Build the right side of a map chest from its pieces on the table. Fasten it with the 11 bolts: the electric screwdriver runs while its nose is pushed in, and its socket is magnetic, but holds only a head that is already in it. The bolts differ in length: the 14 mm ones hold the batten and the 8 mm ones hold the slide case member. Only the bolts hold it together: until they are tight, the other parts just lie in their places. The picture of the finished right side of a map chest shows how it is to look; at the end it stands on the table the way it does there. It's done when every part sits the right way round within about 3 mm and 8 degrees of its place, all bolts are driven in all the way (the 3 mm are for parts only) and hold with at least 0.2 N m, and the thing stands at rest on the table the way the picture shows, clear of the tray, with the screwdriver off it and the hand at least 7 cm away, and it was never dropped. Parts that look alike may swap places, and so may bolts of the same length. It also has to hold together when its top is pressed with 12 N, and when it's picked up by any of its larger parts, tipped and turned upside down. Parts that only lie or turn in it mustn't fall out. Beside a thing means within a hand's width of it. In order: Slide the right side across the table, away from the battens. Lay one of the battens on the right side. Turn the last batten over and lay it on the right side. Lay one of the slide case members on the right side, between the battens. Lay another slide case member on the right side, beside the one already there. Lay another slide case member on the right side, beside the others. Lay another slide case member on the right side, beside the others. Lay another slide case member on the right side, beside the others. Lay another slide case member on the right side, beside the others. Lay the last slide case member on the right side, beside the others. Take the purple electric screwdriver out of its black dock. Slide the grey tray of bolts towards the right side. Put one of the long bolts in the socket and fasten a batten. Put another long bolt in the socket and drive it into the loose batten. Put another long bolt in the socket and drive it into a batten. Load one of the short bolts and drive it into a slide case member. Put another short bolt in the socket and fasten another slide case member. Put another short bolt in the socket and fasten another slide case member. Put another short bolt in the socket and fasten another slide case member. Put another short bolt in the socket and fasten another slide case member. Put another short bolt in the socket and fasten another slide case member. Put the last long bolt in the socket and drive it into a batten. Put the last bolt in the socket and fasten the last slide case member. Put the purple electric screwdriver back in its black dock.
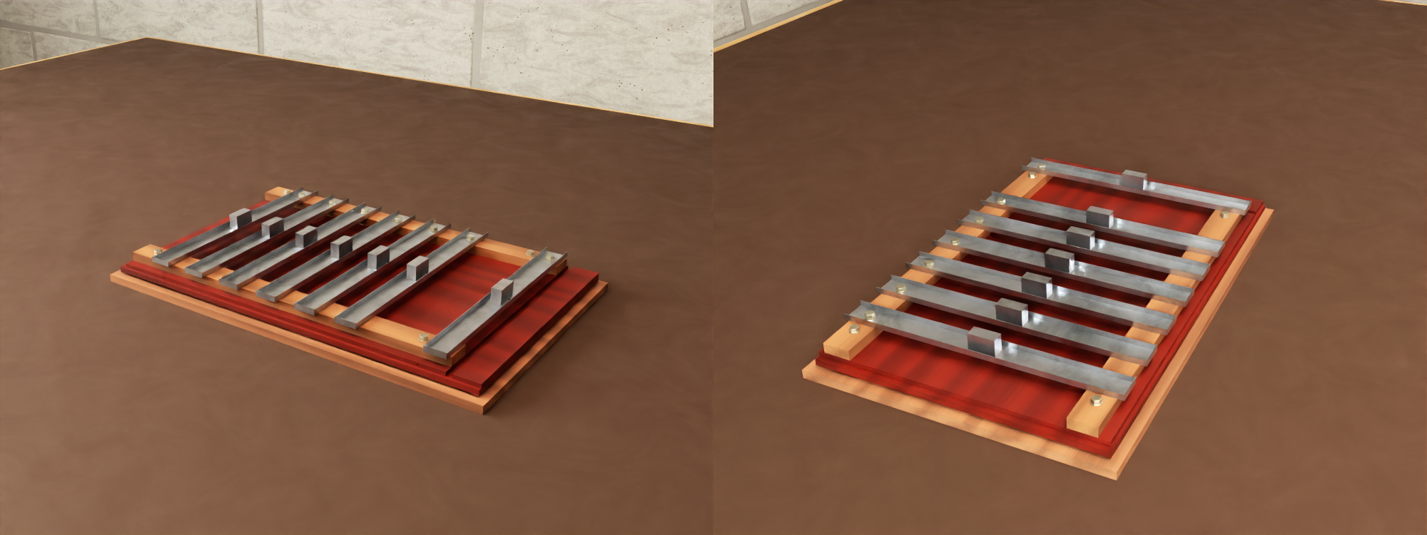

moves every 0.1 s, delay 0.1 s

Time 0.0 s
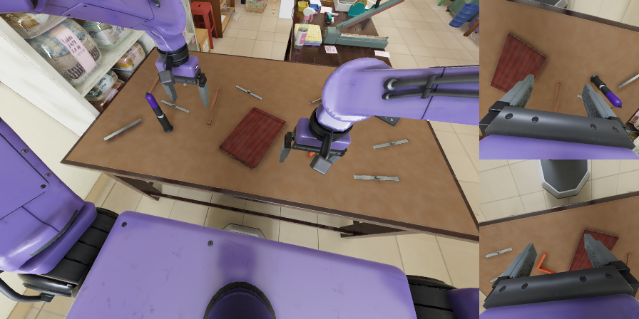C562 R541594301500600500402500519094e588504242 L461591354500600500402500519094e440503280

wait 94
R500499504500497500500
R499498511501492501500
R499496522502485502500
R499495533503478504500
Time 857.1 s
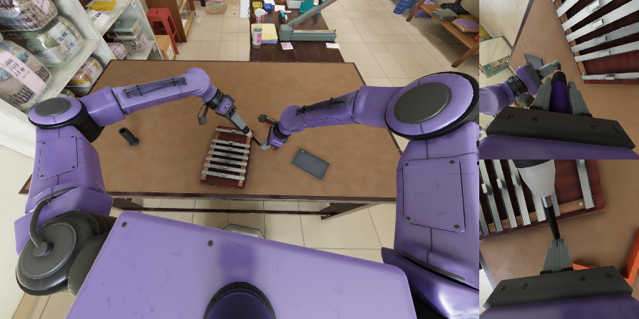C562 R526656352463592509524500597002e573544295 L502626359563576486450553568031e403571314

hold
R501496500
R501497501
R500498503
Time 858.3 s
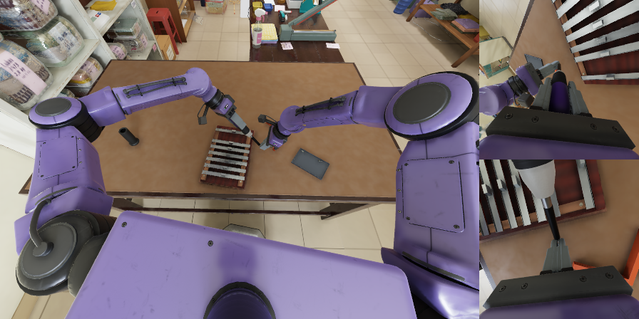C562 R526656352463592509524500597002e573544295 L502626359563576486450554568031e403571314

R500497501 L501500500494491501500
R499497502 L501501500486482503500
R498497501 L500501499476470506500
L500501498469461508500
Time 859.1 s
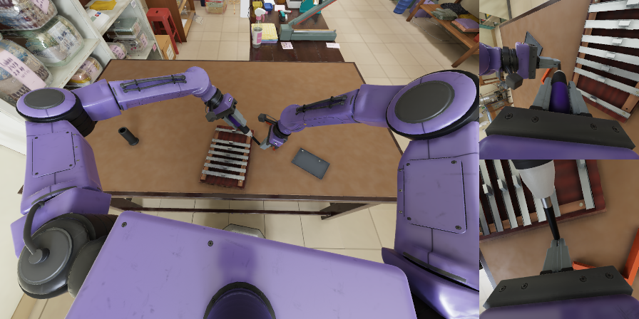C562 R526654352463593509524500597002e573543295 L502625359562577487423564508031e404564314

L500500499478473505500e503492501
L500500499
hold
L500500499498498500500
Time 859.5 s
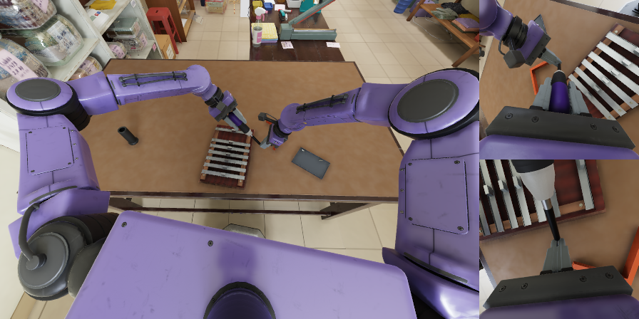C562 R526654352463592509524500597002e573543295 L502625359562578487424554465031e405560314

hold
hold
hold
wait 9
R500500500500500500514
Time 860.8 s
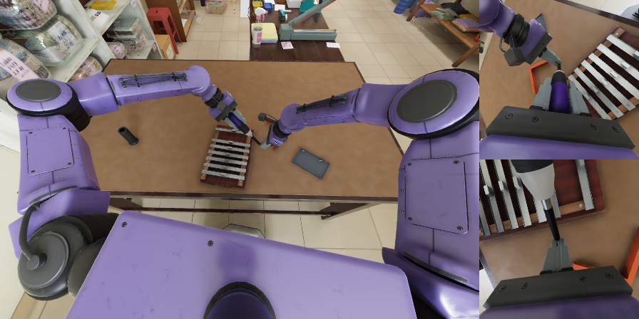C562 R526654352463592509524500597002e573543295 L502625359562578487424554462031e405560314

R500500500500500500509
hold
hold
hold
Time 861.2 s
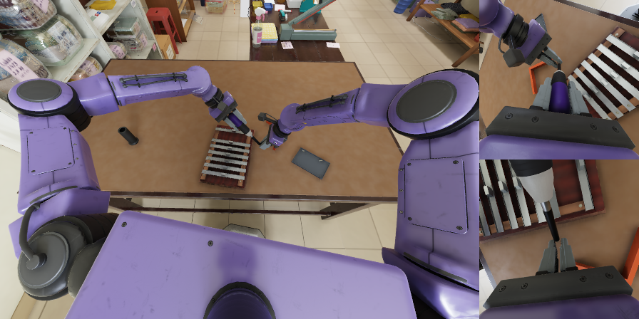C562 R526654352463592509524500597011e573543295 L502625358562578487424553462031e405560314

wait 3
R500501499
R503503498 L498497500
R505505498 L495494500500500501500
R507506498 L488490498501500503500
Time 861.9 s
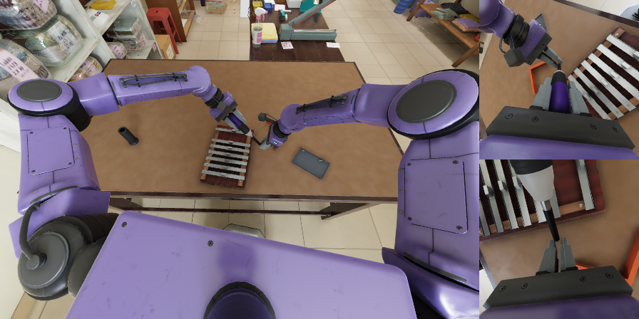C562 R526654352463592509524500597011e573543295 L502625358562578487424553462031e405560314

R505505497500500501495 L481487495501500505500
R499502495500499502500 L473484489502500509500
R490498492500497503500 L467483483503500513500
R478495488500495505500 L463484477504500517500
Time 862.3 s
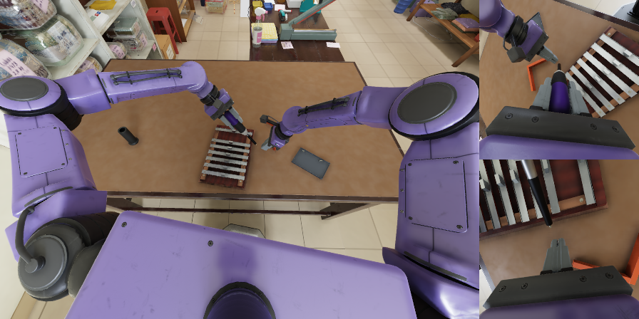C562 R528656351462592509524501597001e574544295 L497622357558581488422550463031e402557312

R467492483500493507500 L461486472505500520500e482476479
R457491478500492509500 L460489471505500522500
R449489473500490511500 L460491470505500522500
R444489470500490512500e505508502 L460493471505500522500
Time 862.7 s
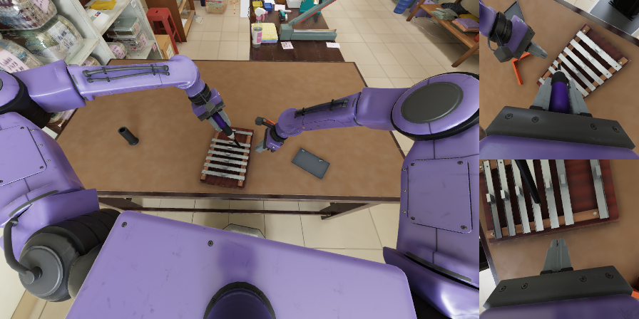C562 R519654347456589506517502598001e575544295 L485617349540591492413535465031e396549305

R442487469501489513500 L460494470505500522500
R442485469501489514500 L462496470505500522500
R443484471502490514500 L465499472504500520500e493488485
R448488473502491513500 L472503477503500517500
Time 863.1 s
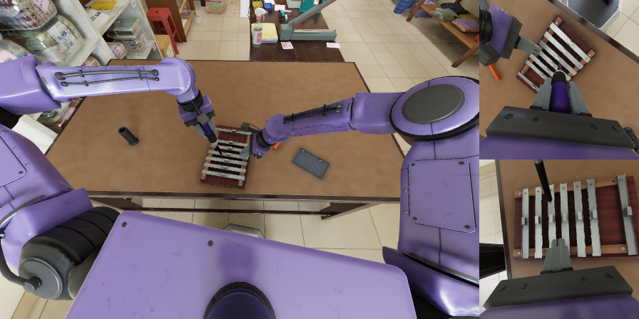C562 R500651337444583501505503600001e576547296 L472616340517599498407515466031e393543299

R454493476502492511500 L479506483503500513500
R464499481501494509500 L487507490
R474503487501495507500 L493505494501500505500
R486505493 L497503497
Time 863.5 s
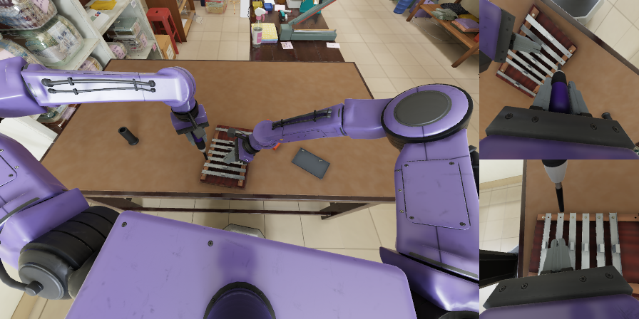C562 R485648329434575496495501600001e575552297 L465617334501600502406502467031e391540296

R494505497
R499504499
hold
hold
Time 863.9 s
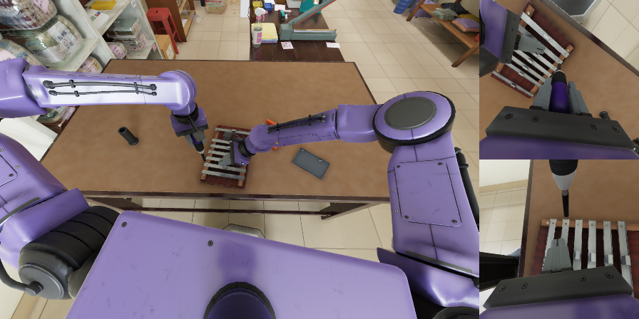C562 R481649328431572495493500600001e575555298 L464618333499600502406500466031e391540296

R500500500
hold
hold
hold
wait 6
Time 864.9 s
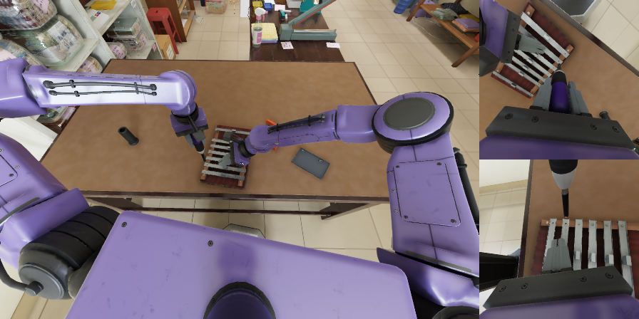C562 R481649328431572495493500600001e575555298 L464618333499600502406500466031e392540296

hold
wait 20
R501501500 L501501499
R502503500 L501504499
R502507501 L501508498
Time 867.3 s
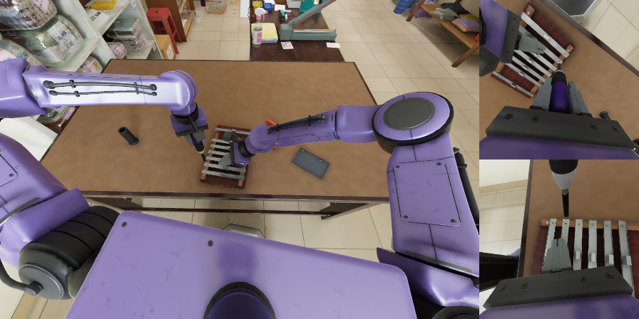C562 R481650328431572495493500600001e575555298 L464618333499600502406500466031e392540296

R502510501 L501511497
R501511501 L502512497
R500510500 L502512498
R500508500 L501509499
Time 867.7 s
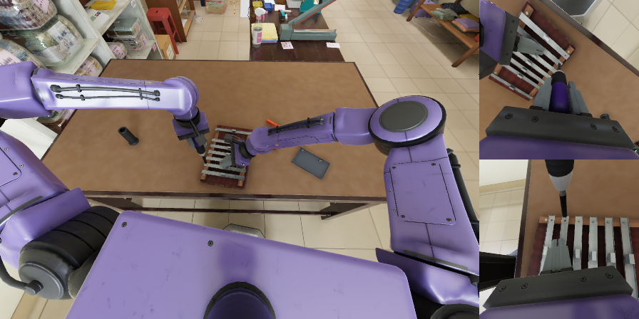C562 R482653328431572495493500600001e575558299 L464622332499600502406500466031e392541297

R500506499 L500507499
R500505499
L500502499
Le498504501
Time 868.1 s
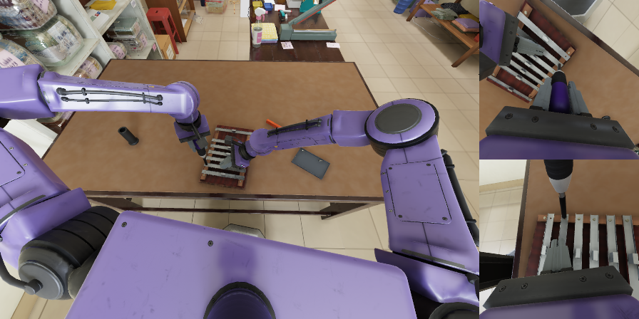C562 R482655328431572495493500600001e575560299 L464624332499600502406500466031e393541298

L500500500
hold
hold
hold
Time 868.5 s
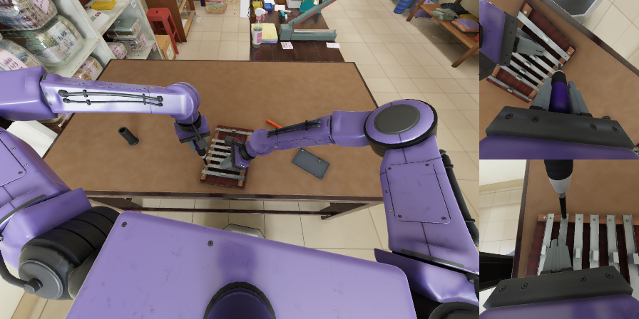C562 R482655328431572495493500600001e574560299 L464625332499600502406500467031e392543298

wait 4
R501501499
R501503500
L500500500
L500502500
L500504500
L501504500
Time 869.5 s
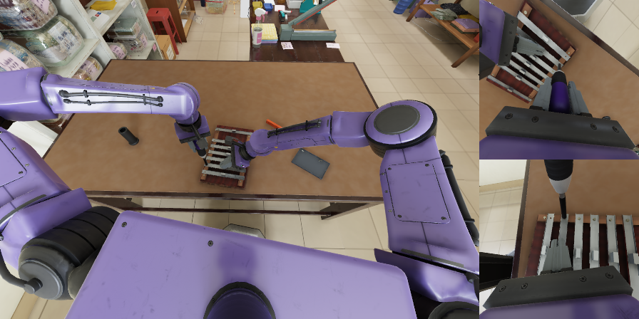C562 R482655328431572495493500600001e575560299 L464626332499600502406500466031e392543299

L501504500
L501505501
hold
L500504501
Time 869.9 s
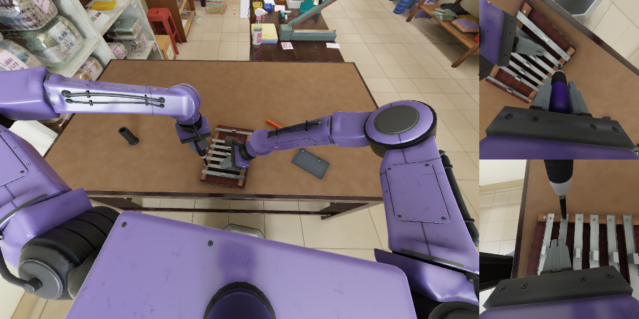C562 R482655328431572495493500600001e575561300 L464626333499600502406499466031e393543299

hold
hold
hold
hold
